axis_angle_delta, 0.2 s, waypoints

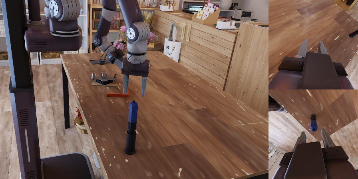R 264 -527 1037, 3 4 -100, 87 -50 1, 56. L 398 -85 962, 55 -60 -58, -74 -67 0, 40. Base. Camera -71 -1327 1426, 35 84 -40, 93 -36 7

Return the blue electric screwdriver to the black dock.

right position: 0.1 0.0 0.3; rotation: 0.96 0.26 0.10 0.2
left position: 0.0 0.0 0.0
